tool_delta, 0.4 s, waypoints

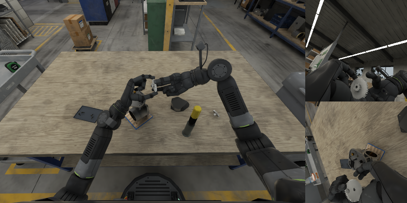R 13 334 353, -97 2 -23, -10 86 50, 66, tips 15 6 124, 24 87 125, 6 87 125, -10 41 61, -21 39 56. L 1 333 350, 97 -2 25, 18 75 -63, 29, tips 15 -16 124, 15 -75 125, 6 -45 63, -10 -43 56, -22 -41 51. Base. Head 0 50. Camera 1410, 0 78 63, 100 0 0

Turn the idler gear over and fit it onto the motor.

R500500495500500500501t500500500i500500500m500499500r500500503l500500503 L500500500500500500485t502481497i502518496m500500500r500500500l500500500 B500500500
